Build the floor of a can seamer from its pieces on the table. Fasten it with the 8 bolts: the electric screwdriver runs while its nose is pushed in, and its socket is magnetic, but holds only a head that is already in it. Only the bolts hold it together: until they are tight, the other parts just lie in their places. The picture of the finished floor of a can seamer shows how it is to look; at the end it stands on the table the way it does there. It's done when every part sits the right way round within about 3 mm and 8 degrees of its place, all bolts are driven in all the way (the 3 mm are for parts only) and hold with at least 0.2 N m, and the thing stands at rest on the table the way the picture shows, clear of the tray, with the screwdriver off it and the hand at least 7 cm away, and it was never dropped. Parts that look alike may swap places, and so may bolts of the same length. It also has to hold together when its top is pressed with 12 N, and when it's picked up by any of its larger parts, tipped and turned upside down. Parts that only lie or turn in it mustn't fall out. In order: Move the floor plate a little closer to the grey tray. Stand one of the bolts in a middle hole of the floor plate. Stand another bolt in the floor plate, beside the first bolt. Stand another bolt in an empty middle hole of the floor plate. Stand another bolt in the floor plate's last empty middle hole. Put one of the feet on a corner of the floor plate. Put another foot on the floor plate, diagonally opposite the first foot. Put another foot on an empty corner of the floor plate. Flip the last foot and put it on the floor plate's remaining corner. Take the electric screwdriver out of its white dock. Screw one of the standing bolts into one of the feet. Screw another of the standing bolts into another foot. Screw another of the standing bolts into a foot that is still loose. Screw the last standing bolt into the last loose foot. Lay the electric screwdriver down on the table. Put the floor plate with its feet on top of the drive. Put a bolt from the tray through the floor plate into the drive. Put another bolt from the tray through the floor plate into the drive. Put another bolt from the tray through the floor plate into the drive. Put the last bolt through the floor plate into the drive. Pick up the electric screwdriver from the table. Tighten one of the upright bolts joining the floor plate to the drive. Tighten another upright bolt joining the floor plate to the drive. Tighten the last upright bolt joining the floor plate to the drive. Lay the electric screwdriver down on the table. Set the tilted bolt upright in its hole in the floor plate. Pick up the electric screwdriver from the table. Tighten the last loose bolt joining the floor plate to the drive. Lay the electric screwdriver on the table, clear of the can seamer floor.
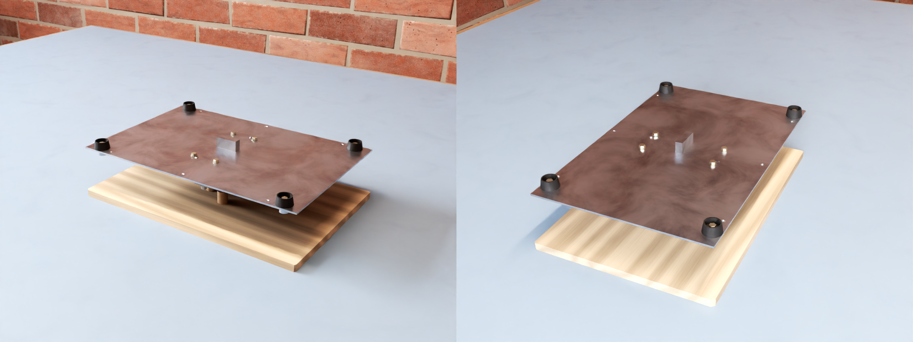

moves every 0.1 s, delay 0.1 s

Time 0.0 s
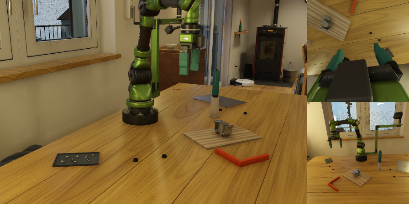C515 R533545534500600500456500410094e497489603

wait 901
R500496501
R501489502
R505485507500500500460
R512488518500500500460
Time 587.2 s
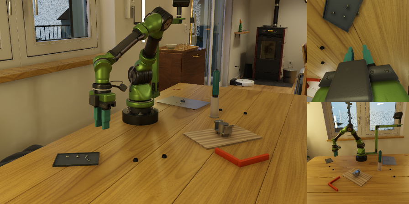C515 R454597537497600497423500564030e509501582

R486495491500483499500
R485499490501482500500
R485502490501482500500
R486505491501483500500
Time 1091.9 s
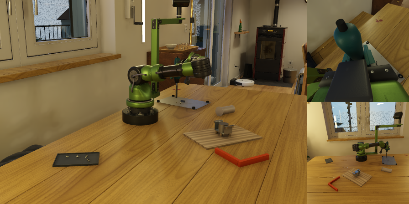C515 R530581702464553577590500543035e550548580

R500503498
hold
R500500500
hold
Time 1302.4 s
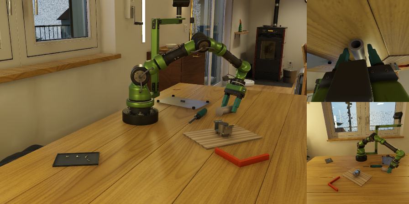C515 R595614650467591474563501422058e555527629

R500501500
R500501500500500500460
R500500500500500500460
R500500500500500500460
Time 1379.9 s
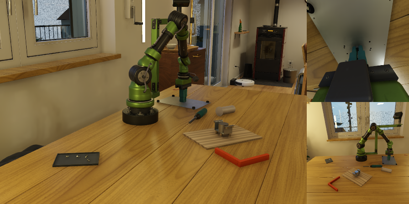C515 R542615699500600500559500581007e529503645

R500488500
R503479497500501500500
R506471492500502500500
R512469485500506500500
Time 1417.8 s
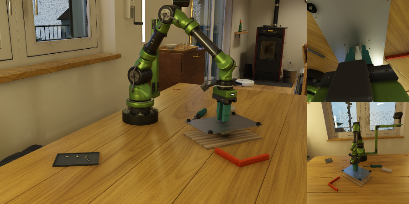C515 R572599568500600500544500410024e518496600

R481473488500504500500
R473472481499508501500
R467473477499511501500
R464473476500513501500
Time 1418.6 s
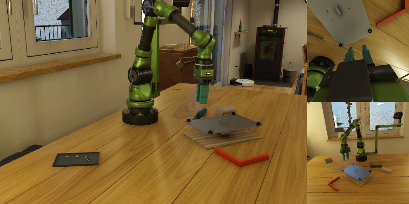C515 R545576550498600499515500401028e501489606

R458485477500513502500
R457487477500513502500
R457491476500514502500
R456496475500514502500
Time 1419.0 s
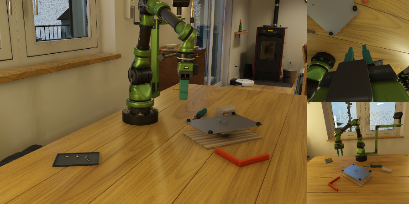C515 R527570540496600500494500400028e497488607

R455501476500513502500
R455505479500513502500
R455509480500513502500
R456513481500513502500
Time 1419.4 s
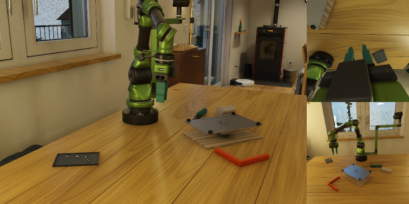C515 R507571530493600502474500403028e495489602

R456516482500514502500
R456518482500514502500
R456519483500513502500
R457520484501513501500
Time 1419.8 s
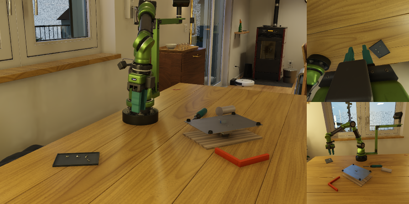C515 R487578522491600504454500411028e495492593

R458521484501513501500
R459524485500513502500
R460527487500514502500
R462527488501514501500e497522470
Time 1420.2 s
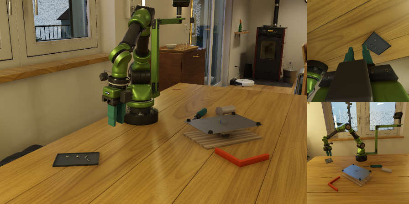C515 R469588515491599507437500422028e492498581

R464527488500512501500e502525469
R469526489500509501500e503525472
R474523492500506501500e501524477
R479521494500504500500e501520482
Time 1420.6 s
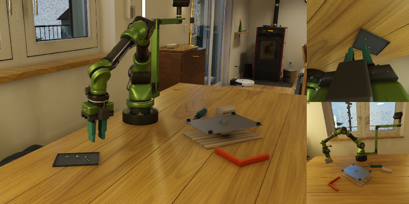C515 R453600510491599511425500434028e492509567

R485519496
R491515497e502513490
R496510498
R499505499
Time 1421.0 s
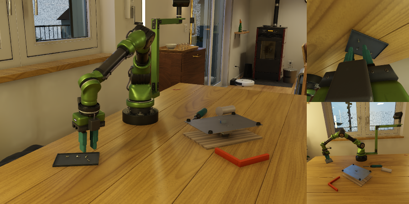C515 R448608508491599511423500436028e492517561

hold
hold
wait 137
R500502500500500500482
R499506500
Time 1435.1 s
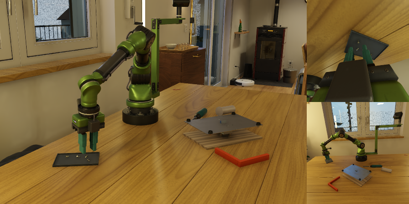C515 R447608508491599510423500436028e492517560

R498510501
R497511501
R497510501
R497508501500499501500
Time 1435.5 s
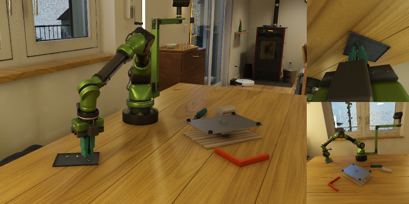C515 R446612508491599511423500436010e492519559

R498507501
R500506500
R500504499
R500503500
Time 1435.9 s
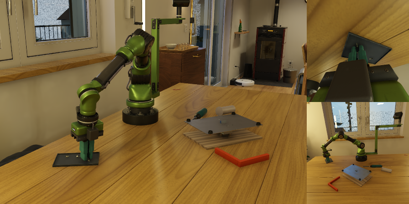C515 R446615509490599511424499435010e491520558

R500502500
hold
R500500500500500500490
hold
R500500500
hold
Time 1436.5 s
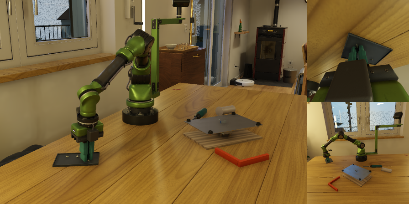C515 R446616509490599511424499435010e491521557

hold
hold
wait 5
Re478489507
hold
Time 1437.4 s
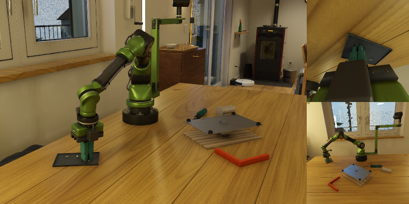C515 R446616509490599511424499435006e491521557

hold
hold
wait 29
R500495500e504499501
R502487500e508496503
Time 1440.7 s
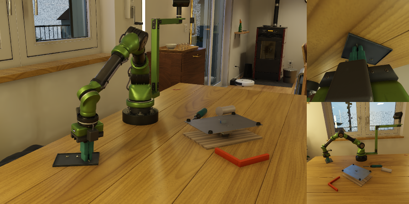C515 R446616509490599511424499435006e486518559

R507479502
R513474504500501500500
R523471506500504500500
R533469509500506500500
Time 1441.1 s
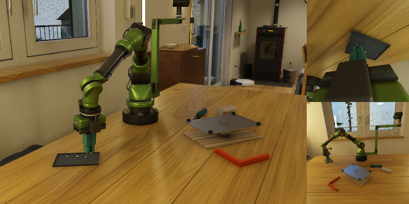C515 R449608509490599510423499436006e489514563

R538469511500508500500
R539469511501509500500
R539469512501510499500
R540469513501510499500
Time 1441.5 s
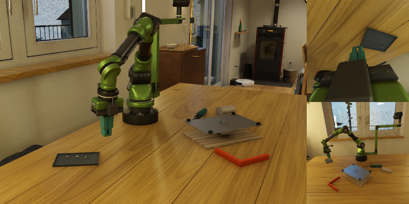C515 R465594514491599511417499445006e498505573

R541471513501509500500
R541473514501509500500
R542476514500510500500
R543478514500510500500
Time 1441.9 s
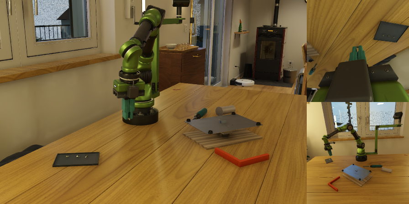C515 R483581520493599512409499458006e503498584

R544480515501510499500
R546483515501509499500
R547486516503509501500
R547488517507509502500
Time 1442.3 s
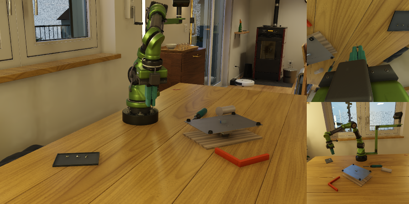C515 R502572526496599513404500472006e506494594

R543490516512509502500
R537494515516508502500
R534497514517507502500
R534498514517507502500
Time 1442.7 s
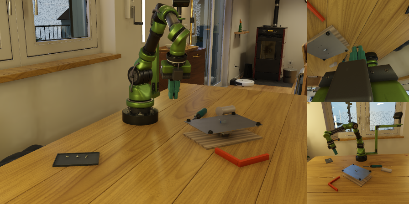C515 R521567534495595530401499485006e513497592

R534501515518507501500
R534504515518507500500
R533506515517507500500
R532508515517507500500
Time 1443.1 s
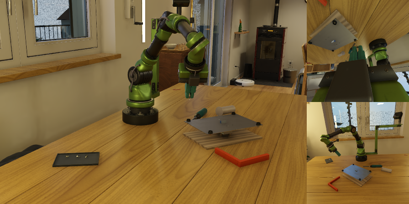C515 R536568540497584555400500495006e519505583

R532510515518507499500
R532511515518507499500e502519480
R531512515517507499500e498519480
R530513514517507498500e497520480
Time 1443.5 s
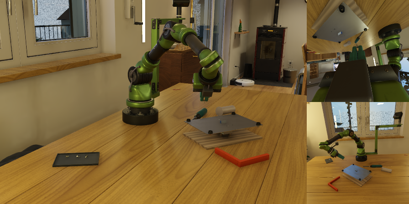C515 R551572547504566575400500505006e522514574

R529514513517507498500e499522481
R527515513517508497500e500522483
R527516513517508497500e502522485
R526518514516507497500e503524487
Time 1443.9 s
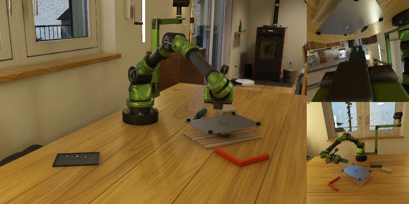C515 R563578553514544589401500516006e521523566

R525519515515506496500e504524489
R524520514514505496500e504525490
R521520511510504497500
R518520509506503498500
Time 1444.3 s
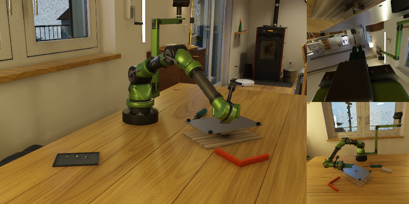C515 R575586560524520595403500524006e523535560

R514517507503502499500
R509514505
R504509502
R501504501500500500500
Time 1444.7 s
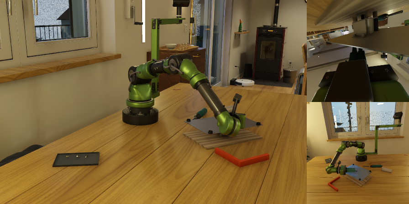C515 R581594563527514595404500527006e527542560

hold
R500500500
hold
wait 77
R500502500
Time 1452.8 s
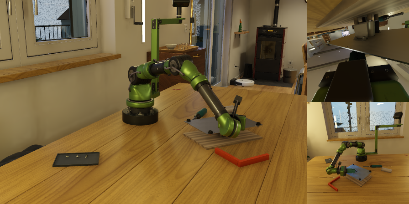C515 R581595563527514595404500527006e528543560

R499503500
R499504500
R500504500
R500504500
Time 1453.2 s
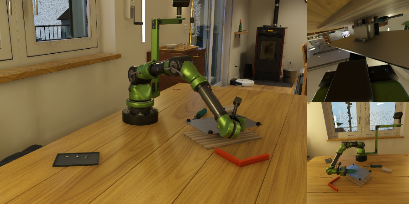C515 R581596563527514595404500527006e528543560

R500503500
R500502500
hold
R500501500
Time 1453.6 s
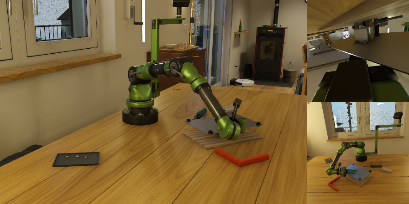C515 R581597563527514595404500527006e528544560

R499501500
R500501500
hold
R501501500
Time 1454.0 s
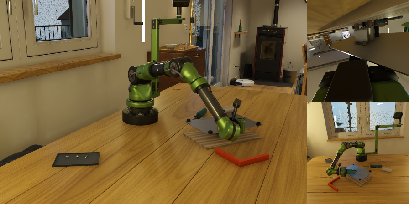C515 R581598563527514595404500527006e528545560

R501502500
R500502501
R499502501
hold
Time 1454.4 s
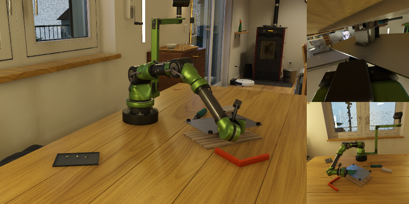C515 R581599563527514595404500527006e528545560

R499502499
R500502499
hold
hold
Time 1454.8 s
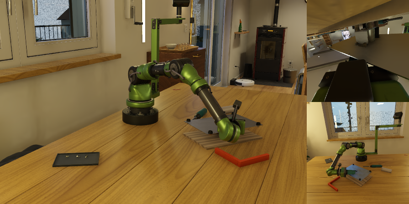C515 R581599563527514595404500527006e528546559

R500502501
hold
hold
R499501501
R500501501
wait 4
Re482502488
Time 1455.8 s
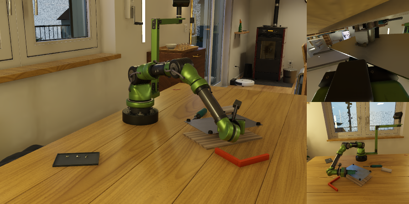C515 R581599563527514595404500527006e528545559

hold
hold
hold
hold
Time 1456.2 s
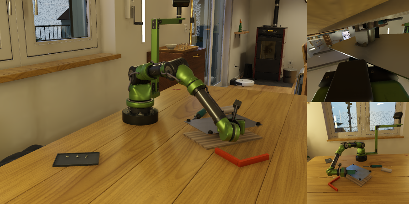C515 R581599563527514595404500527006e524546556

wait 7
R500501501500500500514
R500501501500500500511
hold
hold
hold
hold
hold
